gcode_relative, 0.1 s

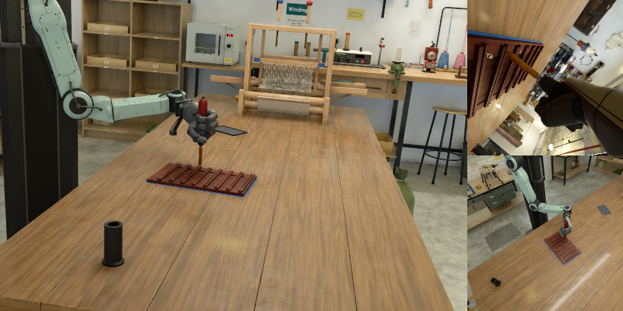R 359 431 151, 85 -51 -8, 50 86 -11, 0, tips 44 78 122, 27 51 78, 7 48 78, -13 43 74. Base. Camera 1913 -158 566, -87 40 -28, 40 91 7

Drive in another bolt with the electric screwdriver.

G4 P0
